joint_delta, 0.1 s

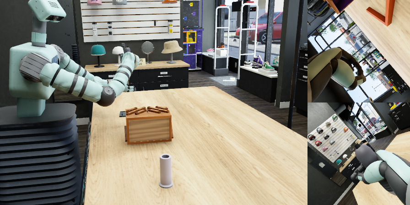R joints 68 11 -35 85 110 -48 64, 455 201 353, -62 78 0, 78 62 -4, 0, tips 11 45 98, 17 26 97, 5 35 64. L joints 50 30 -63 123 10 -124 35, 500 105 178, 69 70 -17, -71 70 1, 0, tips 15 -34 90, 16 -44 91, 6 -37 59. Torso joints 210. Base. Camera 354 -1507 543, 16 95 -27, 99 -17 -3

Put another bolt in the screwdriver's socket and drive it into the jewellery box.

R501501499501499499501500t508512494i502489492m500501497 Lt500498499i500501499m500500500 B500500500
